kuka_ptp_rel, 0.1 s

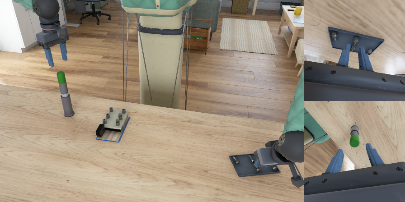R joints 83 63 -105 130 -106 76 0, 557 -266 266, 0 0 -100, 94 -34 0, 56. L joints 75 52 -115 69 114 -78 -151, 711 535 50, -48 -19 -86, 36 -93 0, 21. Torso joints 858. Base. Camera 1413 334 721, -81 -21 -55, -24 97 0

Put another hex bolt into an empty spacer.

L: PTP_REL {A1 -0.35, A2 -0.18, A3 0.09, A4 -0.23, A5 -0.03, A6 0.21, A7 -0.07}
